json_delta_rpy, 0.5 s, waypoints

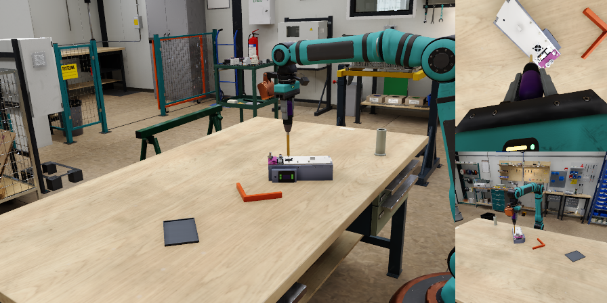R 716 -205 991, -2 0 -100, 19 98 0, 34. Base. Camera 190 1312 1361, 44 -85 -30, -89 -45 -5

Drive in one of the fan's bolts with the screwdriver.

{"arm": {"position": {"x": 0.5, "y": 0.4, "z": -2.0}, "rotation": {"roll": 0.0, "pitch": 0.0, "yaw": -0.3}, "grip": 0.01}, "base": {"forward": 0.0, "left": -0.2, "turn_left": 0.0}}
